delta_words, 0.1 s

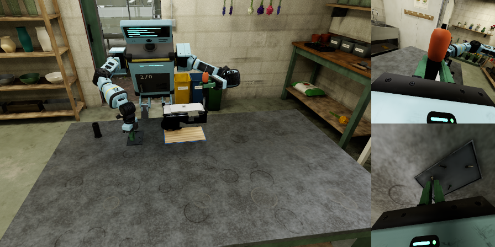R -332 803 1087, 0 100 0, 24 0 97, 8. L 101 476 1148, -89 0 -45, -45 0 89, 29. Base. Camera 1593, 0 54 84, 100 0 0

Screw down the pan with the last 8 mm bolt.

R down 10 tipaway 0 open 1 L up 1 tipaway 0 close 28 B500500500
